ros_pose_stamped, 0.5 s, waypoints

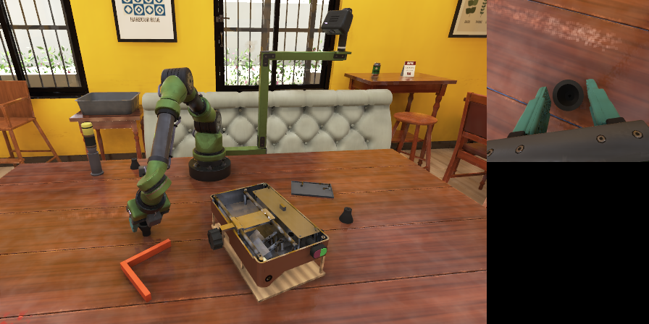R 379 -188 44, -50 -28 -82, -50 87 0, 52. Camera 1075 -6 535, -90 12 -42, 13 99 1
pose: {position: {x: 0.3792, y: -0.1880, z: 0.0436}, orientation: {x: 0.246, y: -0.921, z: 0.076, w: 0.292}}
gripper: {position: 0.0524}

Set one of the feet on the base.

pose: {position: {x: 0.3802, y: -0.1883, z: 0.0436}, orientation: {x: 0.246, y: -0.921, z: 0.076, w: 0.292}}
gripper: {position: 0.0333}
